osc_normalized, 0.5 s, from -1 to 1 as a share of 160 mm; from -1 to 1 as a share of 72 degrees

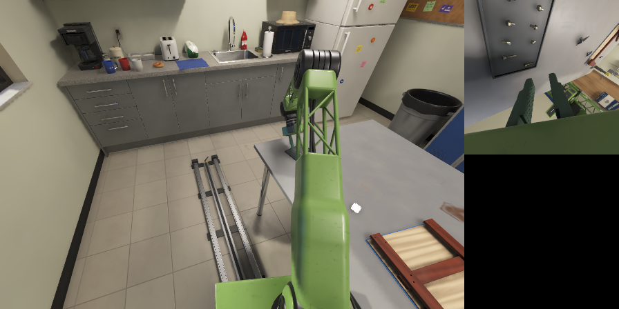R 800 -250 59, -72 -9 -69, -41 -75 52, 28. Base. Head -5 42. Camera 24 187 748, 74 -7 -67, -9 -100 0

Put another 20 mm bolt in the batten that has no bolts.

[0.133, 0.012, -0.077, 0.232, 0.186, 0.318, 0.37, 0.000, 0.000, 0.000, 0.000, 0.000]
